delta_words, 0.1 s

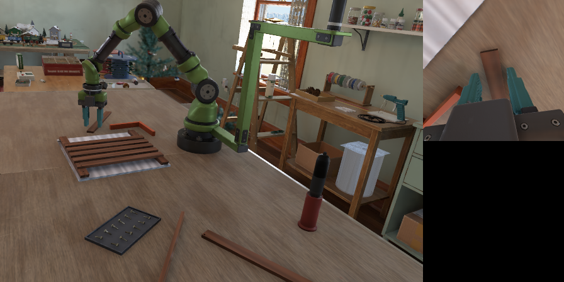R -411 450 1249, 0 100 0, -100 0 -2, 40. Camera 476, 4 36 93, 99 -11 0

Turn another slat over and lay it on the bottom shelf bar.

R up 1 away 8 tipaway 0
